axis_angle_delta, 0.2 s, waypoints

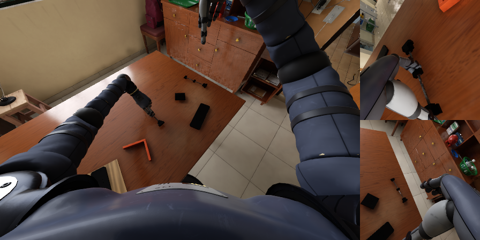R 608 -60 477, 0 0 -100, 100 -1 0, 96, tips 15 -12 123, 21 106 124, 4 106 125, -13 107 122, -28 104 102. L 574 237 34, 17 -13 -98, 69 72 2, 96, tips 15 9 124, 24 -102 125, 6 -102 126, -10 -43 56, -22 -42 51. Base. Head 2 59. Camera 118 3 684, 51 2 -86, 4 -100 0

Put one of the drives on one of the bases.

right position: 0.0 -0.1 0.0; rotation: 0.09 -0.26 -0.96 0.3
left position: -0.1 0.0 1.2; rotation: -0.15 0.00 0.99 0.5; gripper: 8.2; thumb: 0.1 -3.4 0.3; index: -0.1 2.1 0.3; middle: 0.0 1.5 0.0; ring: 0.0 0.0 0.0; little: 0.1 0.1 0.0
base: 0.0 0.0 0.0
